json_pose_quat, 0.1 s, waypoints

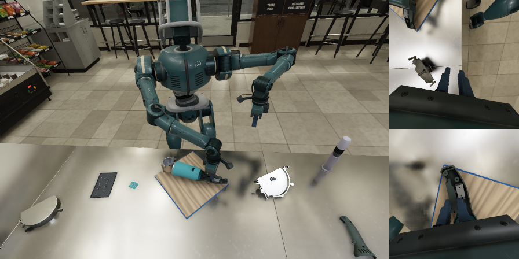R 516 58 814, 1 0 -100, 86 -51 1, 16. L 399 289 1022, -1 0 -100, -87 49 0, 20. Base. Camera 1051 -69 1618, -74 7 -67, 14 99 -6
{"right": {"position": [0.516, 0.058, 0.814], "rotation": [0.003, 0.869, 0.495, 0.003], "gripper": 0.016}, "left": {"position": [0.399, 0.289, 1.022], "rotation": [0.004, 0.504, -0.864, 0.000], "gripper": 0.020}, "base": [0.000, 0.000, 0.000]}

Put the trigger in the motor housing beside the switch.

{"right": {"position": [0.516, 0.058, 0.812], "rotation": [0.006, 0.870, 0.493, 0.003], "gripper": 0.030}, "left": {"position": [0.400, 0.289, 1.021], "rotation": [-0.001, 0.504, -0.864, 0.000]}}
